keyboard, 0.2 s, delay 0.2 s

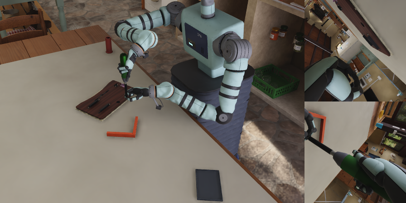R -162 722 1211, -88 47 3, 6 17 -98, 0, tips 57 79 66, 17 28 69, 4 21 56. L -123 877 1212, -77 7 -64, 64 6 -76, 0, tips 15 -33 91, 16 -44 92, 6 -36 59. Base. Camera 1003, 0 59 80, 100 0 0

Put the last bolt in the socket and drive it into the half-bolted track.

R> f1
